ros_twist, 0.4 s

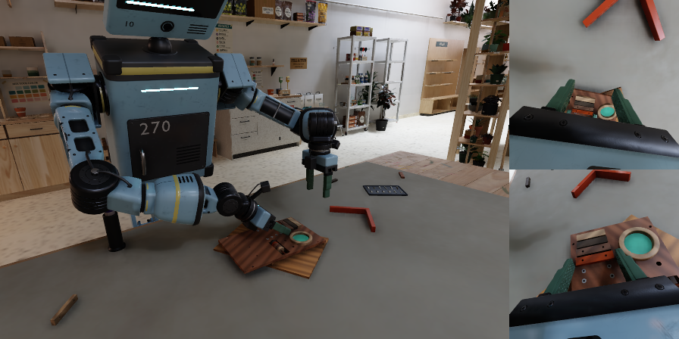R 408 199 36, 5 79 -61, 100 -7 0, 73. L 426 343 122, 0 0 -100, 100 -8 0, 67. Base. Camera 1024 -274 472, -80 51 -31, 55 84 -3

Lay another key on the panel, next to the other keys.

right_twist: {linear: {x: 0.000, y: 0.000, z: 0.050}, angular: {x: 0.00, y: 0.00, z: 0.00}}
right_gripper: {position: 0.070}
left_twist: {linear: {x: 0.000, y: 0.000, z: 0.000}, angular: {x: 0.00, y: 0.00, z: 0.00}}
left_gripper: {position: 0.067}
cmd_vel: {linear: {x: 0.000, y: 0.000}, angular: {z: 0.000}}
